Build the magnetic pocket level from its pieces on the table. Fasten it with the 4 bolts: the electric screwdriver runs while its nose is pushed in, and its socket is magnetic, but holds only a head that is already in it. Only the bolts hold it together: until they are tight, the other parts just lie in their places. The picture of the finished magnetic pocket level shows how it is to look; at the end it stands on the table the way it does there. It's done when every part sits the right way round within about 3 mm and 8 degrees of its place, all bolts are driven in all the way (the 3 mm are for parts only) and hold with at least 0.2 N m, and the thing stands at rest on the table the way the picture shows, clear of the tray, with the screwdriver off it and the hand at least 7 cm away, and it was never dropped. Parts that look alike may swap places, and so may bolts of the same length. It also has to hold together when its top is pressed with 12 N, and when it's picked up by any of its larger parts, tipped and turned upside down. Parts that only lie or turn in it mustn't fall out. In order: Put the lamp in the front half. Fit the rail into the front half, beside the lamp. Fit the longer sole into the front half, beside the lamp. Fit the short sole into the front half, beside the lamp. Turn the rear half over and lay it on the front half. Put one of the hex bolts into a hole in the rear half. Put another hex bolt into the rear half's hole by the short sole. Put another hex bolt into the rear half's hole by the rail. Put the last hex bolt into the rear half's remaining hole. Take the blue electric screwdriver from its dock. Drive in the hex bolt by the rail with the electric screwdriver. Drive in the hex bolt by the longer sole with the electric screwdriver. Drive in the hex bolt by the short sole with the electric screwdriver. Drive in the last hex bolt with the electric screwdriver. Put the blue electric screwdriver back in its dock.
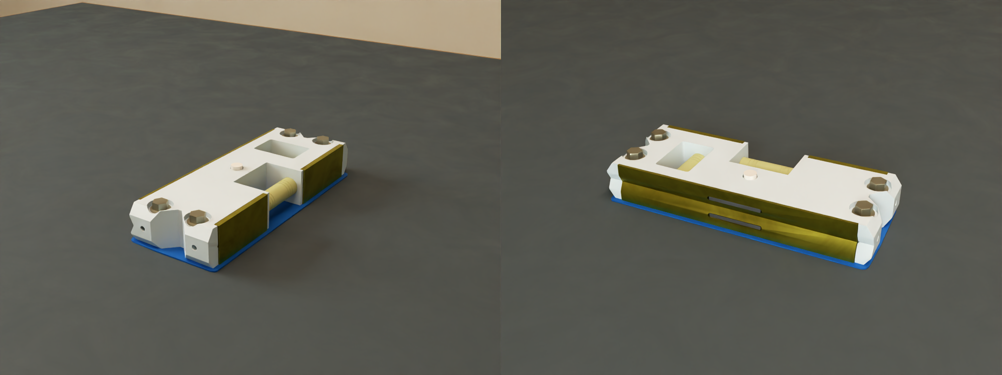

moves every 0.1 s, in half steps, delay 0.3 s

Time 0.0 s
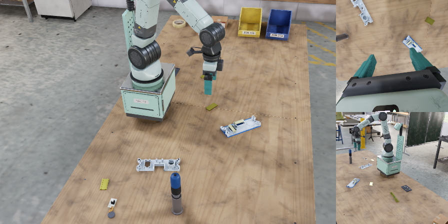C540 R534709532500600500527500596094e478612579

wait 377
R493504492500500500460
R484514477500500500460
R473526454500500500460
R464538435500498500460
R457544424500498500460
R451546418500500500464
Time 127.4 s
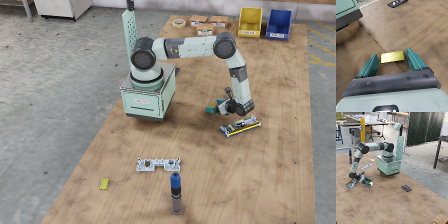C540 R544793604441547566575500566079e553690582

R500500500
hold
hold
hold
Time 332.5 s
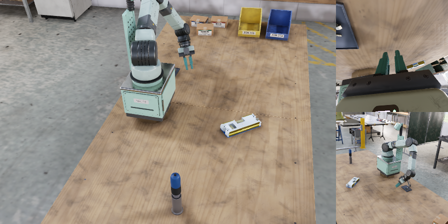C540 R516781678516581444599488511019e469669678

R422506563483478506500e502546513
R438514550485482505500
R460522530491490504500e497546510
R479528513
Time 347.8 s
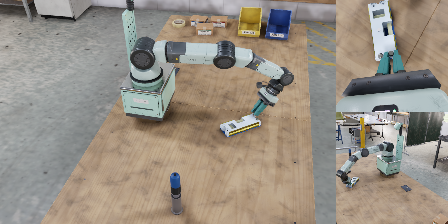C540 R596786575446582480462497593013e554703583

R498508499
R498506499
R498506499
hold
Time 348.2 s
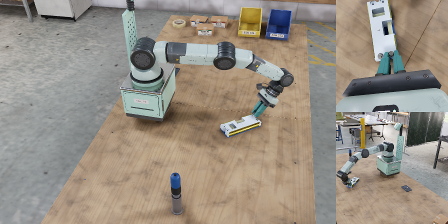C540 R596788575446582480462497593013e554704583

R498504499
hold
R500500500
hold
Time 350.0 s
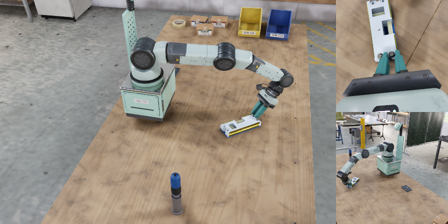C540 R595788575446581480462497593020e554705583

hold
R500498500
R500492500
R500482500
R500474500
R500470500
R498476499
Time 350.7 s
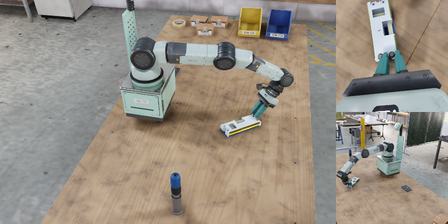C540 R595787575446581480462497593019e554704583

R498484499
hold
hold
hold
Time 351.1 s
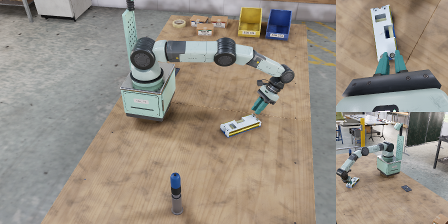C540 R595782575446581480462497593019e554698582

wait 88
R494500506503496499500
R482502519504490498500
R464504537507482495500
R447506555510474492500
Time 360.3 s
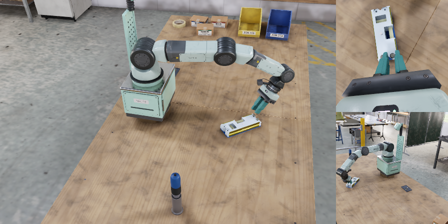C540 R595781575446581480462497593019e554697582

R436504562511468490500
R434500566512466491500
R437498568512464491500
R442498568511464490500
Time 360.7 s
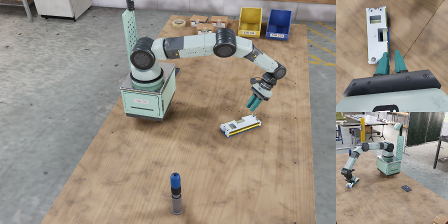C540 R586782584453585477448494585019e551679583

R446500568508464491500e485454530
R454500566507464492500
R460500569505464491500
R459500571504464493500
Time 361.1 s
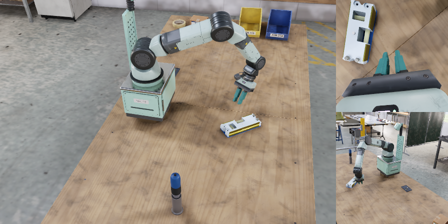C540 R574782597465590473428493570019e548668587

R459502571502464492500
R459502574502464492500
R459500578500464493500
R452500586500462493500
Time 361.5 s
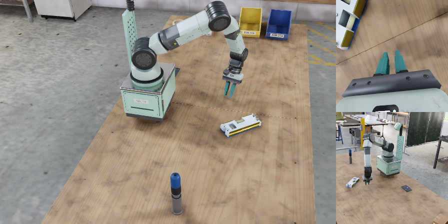C540 R565782612479593469412496547019e545661597

R449500591500462493500
R451498596497462494500
R453498596495464493500
R450498589492464493500e465508579
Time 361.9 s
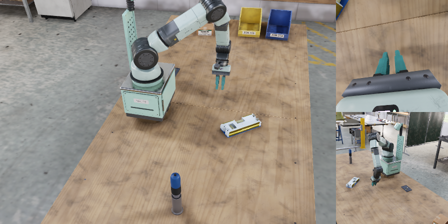C540 R554783631496594465402502518019e539657617

R445498582492464493500
R440500579492464493500
R436504574491464492500
R431504571490464494500
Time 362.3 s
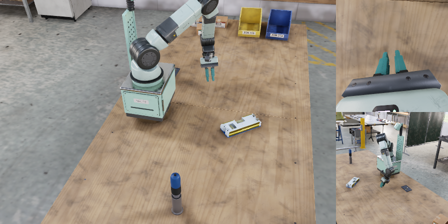C540 R545782649509592462400507493019e533657631

R427502569490466494500
R426500568488466493500
R427502562485468494500
R425500561483466493500
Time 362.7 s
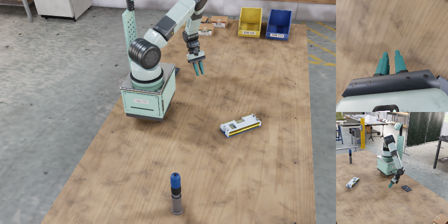C540 R529783667526588460408510463019e520661652

R426498552483468493500e437530556
R420494546483468493500
R420496539481468493500
R422498538479468492500
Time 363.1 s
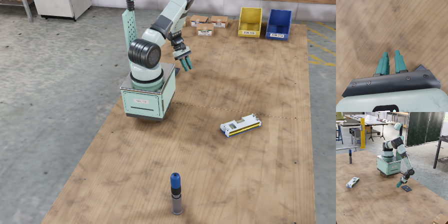C540 R513783680540582459420509440019e506667666

R435506532481474493500
R449518524486482496500
R466526515492490498500
R483530509
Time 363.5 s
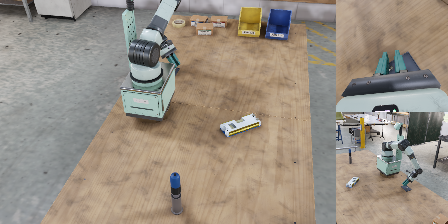C540 R498782688553574459435504424019e494672673

R495524504500498500500
hold
R500502500
hold
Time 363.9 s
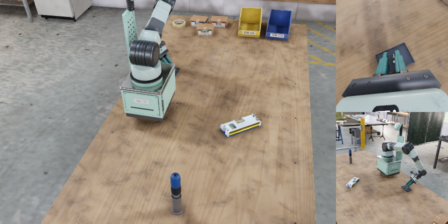C540 R490787692558570458442500419019e486680678

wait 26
R498502499
R498504499
R499508497
R499510497
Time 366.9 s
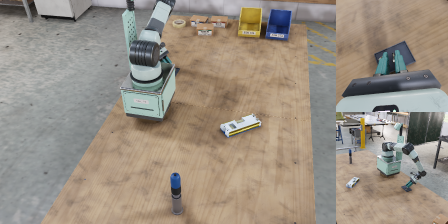C540 R490788692558570459443500418019e486681679

R499512497500502500500
R500512500
R500510500
R500508500
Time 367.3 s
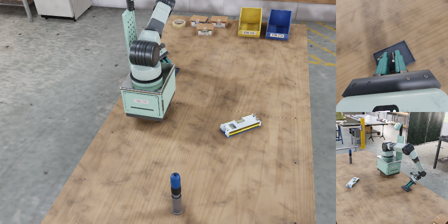C540 R490790692558570459443500418019e486682679

R500506500
R500504500
R500504500
R500506500
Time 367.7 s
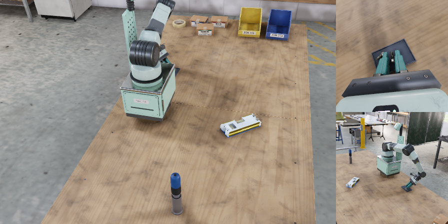C540 R490792691558570458442500419019e485684680

R498506499
R498506499
R500500500
hold
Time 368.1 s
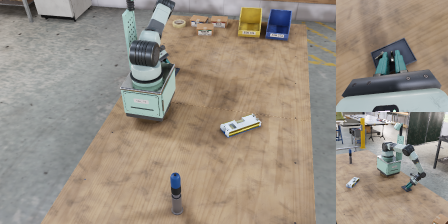C540 R490793691558570458442500419019e485685680

hold
hold
hold
hold
hold
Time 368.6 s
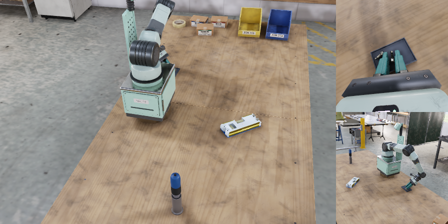C540 R490793691558570458442500419019e485685680

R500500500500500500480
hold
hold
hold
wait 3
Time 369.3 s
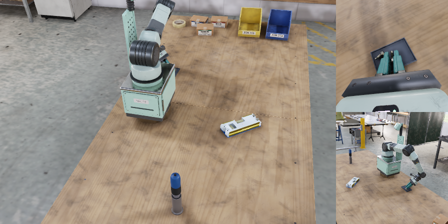C540 R490793691558570458442500419013e485685680

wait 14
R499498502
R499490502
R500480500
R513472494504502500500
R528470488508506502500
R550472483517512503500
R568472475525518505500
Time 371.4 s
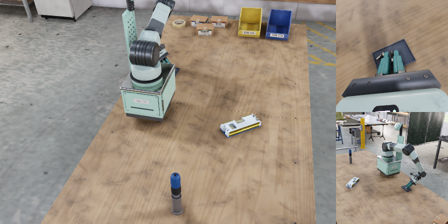C540 R490790691558571459442500419013e485683679

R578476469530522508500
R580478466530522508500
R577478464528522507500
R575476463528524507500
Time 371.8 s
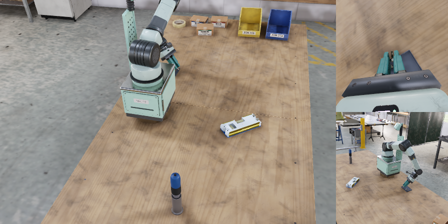C540 R502784687551578464434510426014e494671673

R575474458528524507500e559444423
R579470451528526507500
R575470447525526508500
R575468442524526507500
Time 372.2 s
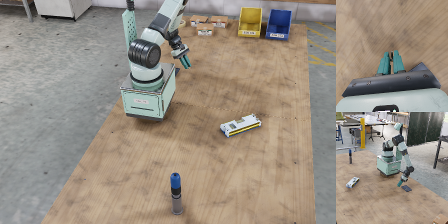C540 R521778677540588476420522445013e511655655

R575468439524528507500
R575470435524528507500
R570470432524528507500
R566468430523528509500
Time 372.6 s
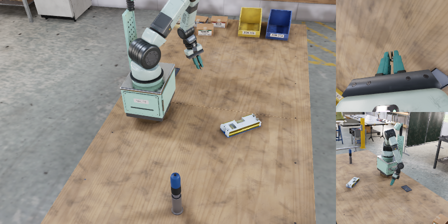C540 R535773667532593485410525463013e517646641

R564472422520530505500
R564474415520532502500
R558476413518530501500
R549478415518530501500
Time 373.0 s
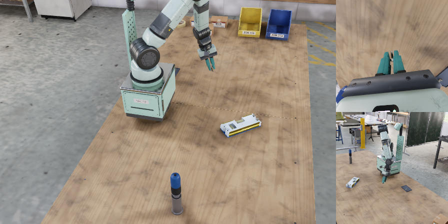C540 R550766652525597496404524488013e522638622

R544480412520532502500
R541480410520532502500
R538484404519532499500
R531490400517532498500
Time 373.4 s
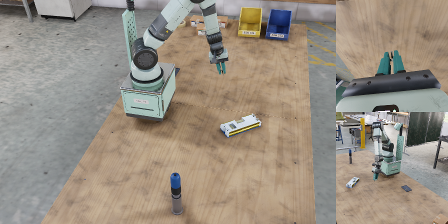C540 R562761633524597504404523514013e522632605

R521498397516532496500
R512506396516532496500
R506510395516532496500
R503514395516532496500
